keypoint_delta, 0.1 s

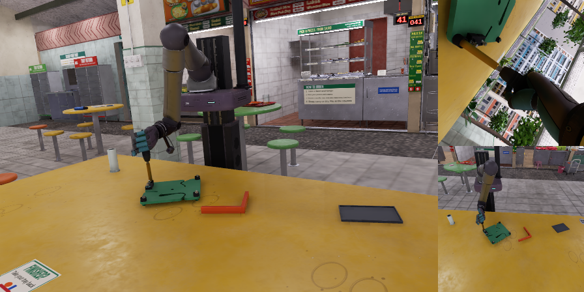R -358 260 1220, -92 15 -36, 38 10 -92, 0, tips 35 64 102, 20 39 67, 5 38 66, -10 35 61, -23 34 56. Base. Camera 421, -2 22 98, 100 8 0

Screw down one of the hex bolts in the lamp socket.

R500504501499498501499498501t499500500i501506492m500507493r498509493l501508494 B500500500
